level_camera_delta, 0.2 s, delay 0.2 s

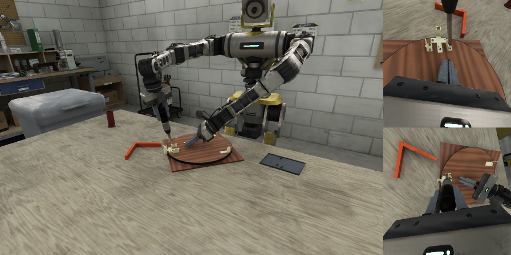R -130 301 894, 16 97 18, 83 -23 50, 30. L -33 447 922, -79 61 3, 6 1 100, 2. Base. Camera 481, -1 37 93, 100 4 0

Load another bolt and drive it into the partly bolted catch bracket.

R499509498501500501499 L503521503501501495498 B500500500
